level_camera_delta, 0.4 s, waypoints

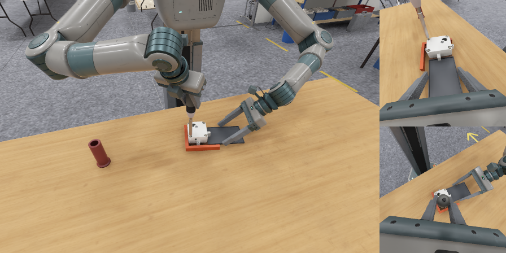R 8 388 526, 23 86 46, 90 0 -44, 32. L 141 571 566, -71 71 -4, -6 -1 100, 96. Base. Camera 589, 0 69 73, 100 0 0

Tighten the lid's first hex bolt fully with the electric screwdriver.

R505498500500500500490 L489499500500501503490 B500500500
